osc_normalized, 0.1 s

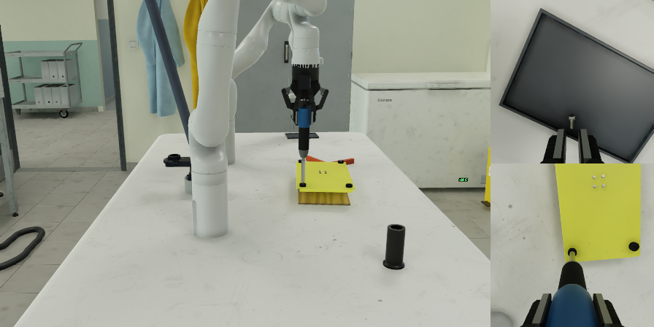R 321 -131 1030, 0 0 -100, 98 -17 0, 37. L 410 725 804, 0 0 -100, 86 51 0, 11. Camera 166 -1569 1303, -1 96 -28, 100 1 -1

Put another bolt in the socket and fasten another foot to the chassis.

[-0.006, 0.003, -0.007, 0.000, 0.000, 0.000, 1.00, 0.000, 0.000, 0.000, 0.000, 0.000, 0.000, 0.74]
